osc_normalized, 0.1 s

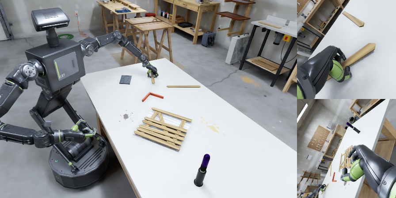R 495 -215 248, 0 100 0, 98 0 -21, 25, tips 16 19 106, 16 75 107, 6 44 74, -10 40 66, -22 40 59. L 314 731 7, 0 -1 -100, -85 -53 1, 12, tips 18 -29 107, 17 -66 107, 6 -45 62, -10 -43 56, -22 -42 51. Base. Camera 1095 -694 942, -40 70 -59, 85 52 4

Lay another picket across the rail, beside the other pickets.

[-0.001, 0.039, 0.001, 0.000, 0.000, 0.000, 0.48, 0.000, 0.000, 0.000, 0.000, 0.000, 0.000, 0.000, 0.000, 0.000, 0.000, 0.000, 0.000, 0.000, 0.000, 0.000, 0.029, -0.073, 0.064, -0.030, -0.028, 0.033, 1.00, 0.000, 0.000, 0.000, 0.000, 0.000, 0.000, 0.000, 0.000, 0.000, 0.000, 0.000, 0.000, 0.000, 0.000, 0.000, 0.000, 0.000, 0.000]
